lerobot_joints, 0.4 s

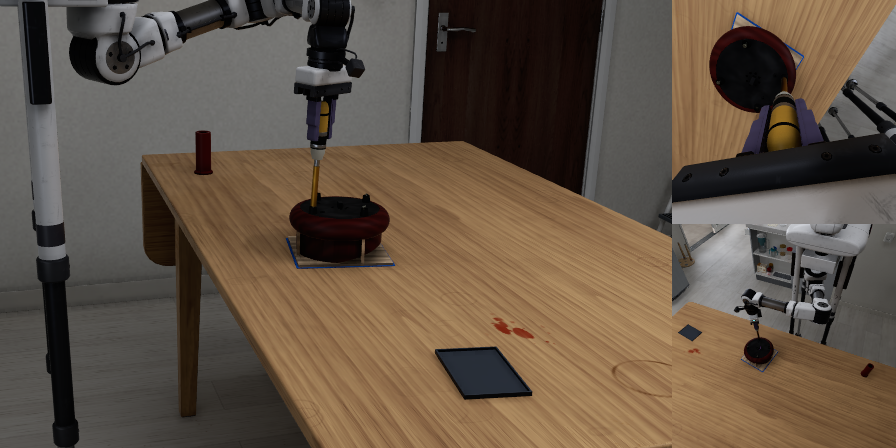R joints -25 105 84 114 70 91 -33, 596 -239 1004, -5 2 -100, -83 -56 3, 29. Torso joints 641. Base. Camera 74 -1849 1347, 31 90 -29, 95 -32 3
{"j1.pos": -25.3, "j2.pos": 105.4, "j3.pos": 83.6, "j4.pos": 113.7, "j5.pos": 70.3, "j6.pos": 90.9, "j7.pos": -33.1, "grip.pos": 26, "t1.pos": 641.3, "forward.pos": 0.0, "left.pos": 0.0, "turn_left.pos": 0.0}

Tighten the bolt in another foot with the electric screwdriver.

{"j1.pos": -24.5, "j2.pos": 103.0, "j3.pos": 82.7, "j4.pos": 111.7, "j5.pos": 70.5, "j6.pos": 93.5, "j7.pos": -16.0, "grip.pos": 15, "t1.pos": 641.4, "forward.pos": 0.1, "left.pos": -0.1, "turn_left.pos": 0.0}
